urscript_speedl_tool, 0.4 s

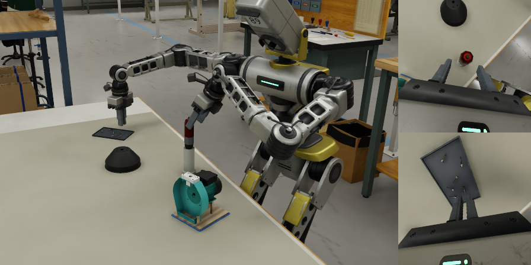R -317 668 1739, 0 100 0, 48 0 88, 9. L -9 531 1390, -43 86 26, 53 1 85, 60. Base. Camera 724, 0 38 93, 100 -1 0

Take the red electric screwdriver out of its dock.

speedl(in_tool([0.000, 0.000, 0.000, 0.00, 0.00, 0.00]), a=5) # right
rq_move(233) # right
speedl(in_tool([0.004, -0.001, 0.084, -0.01, -0.02, 0.00]), a=5) # left
rq_move(116) # left
set_base([0.000, 0.000, 0.000])
